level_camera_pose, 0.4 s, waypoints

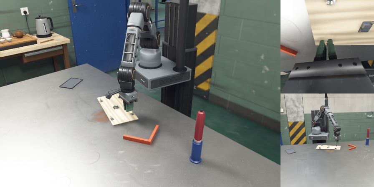R -70 658 1087, 0 100 0, -56 0 83, 10. Base. Camera 1477, -1 47 88, 100 2 0
R482664522500600500444500583010 B500500500

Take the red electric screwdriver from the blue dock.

R473654529500600500475500597046
